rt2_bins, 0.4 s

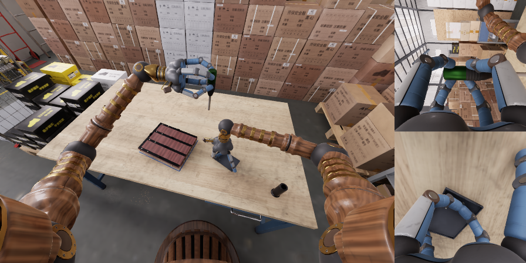R 599 -149 5, 0 0 -100, 57 -82 0, 0, tips 0 -8 162, 135 0 166, 0 8 162, -138 0 165. L 637 -53 530, -17 -98 -1, -72 13 -68, 38, tips 0 30 176, 30 2 177, -1 -28 176, -28 -2 176. Base. Head 0 50. Camera 115 0 834, 64 0 -77, 0 -100 0

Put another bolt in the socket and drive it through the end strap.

0 128 129 137 128 128 130 255 128 128 128 128 128 128 128 128 128 128 128 128 128 128 128 128 128 128 224 128 128 129 128 128 128 128 128 128 128 128 128 128 128 128 128 128
